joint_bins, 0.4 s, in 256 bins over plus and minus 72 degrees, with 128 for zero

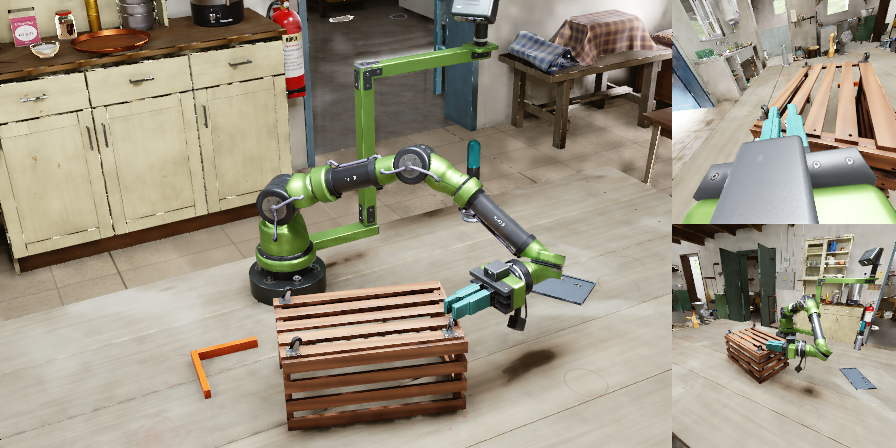R joints -48 64 -19 61 -105 134 75, 469 133 171, 13 -99 -5, -99 -13 -1, 12. Camera 1514 -548 981, -81 36 -46, 42 90 -4

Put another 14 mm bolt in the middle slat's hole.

127 123 126 130 128 127 125 33
